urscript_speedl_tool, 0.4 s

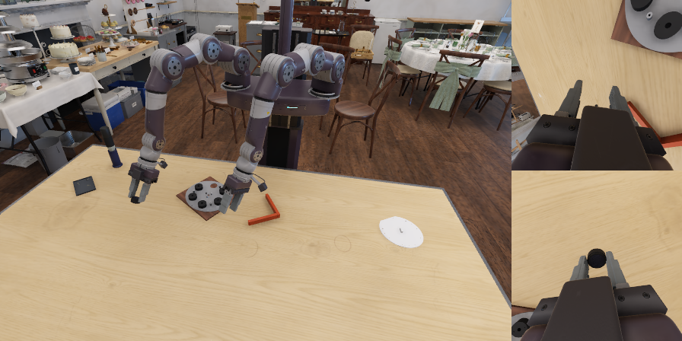R -441 685 750, -33 84 -42, -91 -18 36, 35. L -88 680 689, -36 87 -34, 54 49 69, 52. Base. Camera 782, 1 59 80, 100 -2 0

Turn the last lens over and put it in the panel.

speedl(in_tool([0.123, -0.215, -0.016, 0.46, 0.67, -0.47]), a=5) # right
rq_move(183) # right
speedl(in_tool([-0.132, -0.064, -0.027, 0.49, 0.53, -0.89]), a=5) # left
rq_move(113) # left
set_base([0.000, 0.000, 0.000])
